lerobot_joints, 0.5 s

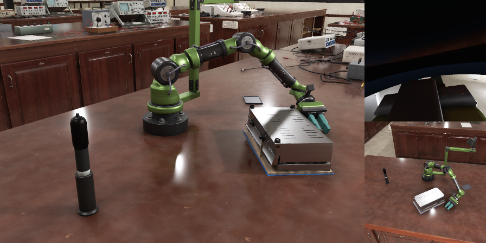R joints -55 68 -7 65 -89 87 -75, 482 293 21, 68 -61 -41, 67 74 0, 25. Camera 789 -906 479, -58 74 -35, 79 62 0
{"j1.pos": -55.4, "j2.pos": 68.4, "j3.pos": -6.5, "j4.pos": 65.4, "j5.pos": -89.1, "j6.pos": 86.9, "j7.pos": -75.0, "grip.pos": 27}

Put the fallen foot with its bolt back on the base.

{"j1.pos": -46.7, "j2.pos": 61.2, "j3.pos": 2.0, "j4.pos": 68.5, "j5.pos": -80.7, "j6.pos": 78.4, "j7.pos": -79.6, "grip.pos": 27}
